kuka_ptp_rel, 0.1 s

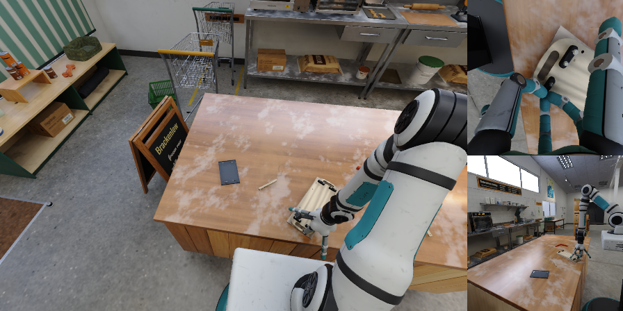R joints 21 38 140 80 5 -46, 358 -88 27, 6 8 -100, 58 -81 -3, 1, tips 0 -8 132, 109 -36 133, 6 7 132, -5 7 132, -106 -34 135. Torso joints 720. Base. Camera 17 197 900, 61 9 -78, 15 -99 0

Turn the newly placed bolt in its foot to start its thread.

PTP_REL {A1 -0.18, A2 0.08, A3 -0.15, A4 -2.84, A5 -0.11, A6 14.01}
GRIP(0.8)
